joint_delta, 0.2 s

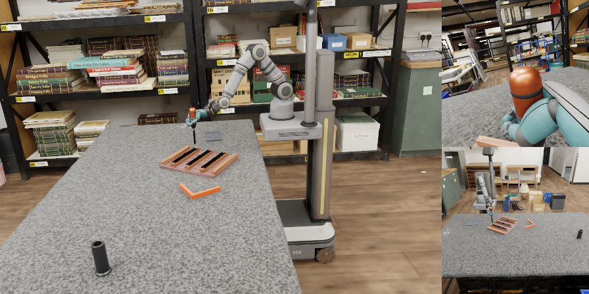R joints -18 28 8 117 20 -36 50, 567 239 177, 49 70 -52, 85 -53 9, 0, tips 12 27 101, 17 34 102, 4 36 101. Torso joints 512. Base. Camera 358 2042 743, 3 -93 -36, -100 -1 -6

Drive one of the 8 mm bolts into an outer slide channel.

R497498502518501485502500t502510498i497486492m500500500
